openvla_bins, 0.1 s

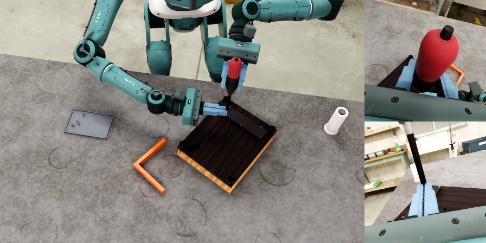R 127 -32 1136, 99 14 -9, -16 83 -53, 1. L 134 -97 1005, -19 98 -4, -98 -19 11, 34. Base. Camera 1830, 0 -54 -84

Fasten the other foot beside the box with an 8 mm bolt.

128 128 128 128 128 128 26 128 128 128 128 128 128 23 128 128 128
